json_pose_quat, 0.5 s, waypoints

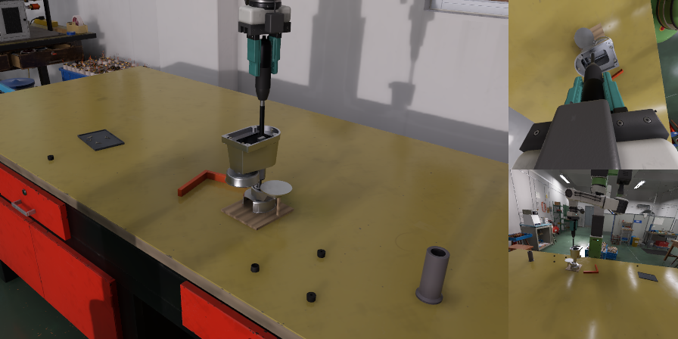R 627 -144 1109, 0 1 -100, -96 29 0, 33. Base. Camera -126 -796 1346, 67 60 -43, 67 -74 2
{"arm": {"position": [0.627, -0.144, 1.109], "rotation": [0.002, -0.595, 0.804, 0.002], "gripper": 0.033}, "base": [0.000, 0.000, 0.000]}

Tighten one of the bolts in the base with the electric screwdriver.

{"arm": {"position": [0.627, -0.143, 1.101], "gripper": 0.000}, "base": [0.000, -0.001, 0.000]}
